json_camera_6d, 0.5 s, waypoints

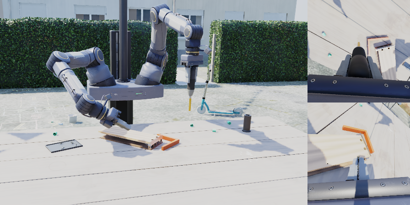R -121 116 1393, 80 49 34, 54 -37 -76, 2. L 179 -109 1440, -2 97 24, -75 14 -64, 36. Base. Camera 538, 2 -97 -23
{"right": {"position": [-0.121, 0.116, 1.393], "rotation": [0.243, -0.793, 0.559, 0.543, -0.367, -0.756], "gripper": 0.002}, "left": {"position": [0.179, -0.109, 1.440], "rotation": [0.658, 0.194, -0.727, -0.752, 0.140, -0.644], "gripper": 0.036}, "base": [0.000, 0.000, 0.000]}

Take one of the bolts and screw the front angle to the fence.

{"right": {"position": [-0.061, 0.107, 1.391], "rotation": [0.241, -0.960, 0.142, 0.343, -0.053, -0.938], "gripper": 0.000}, "left": {"position": [0.079, -0.099, 1.391], "rotation": [0.754, 0.168, -0.635, -0.656, 0.160, -0.737], "gripper": 0.020}, "base": [0.000, 0.000, 0.000]}
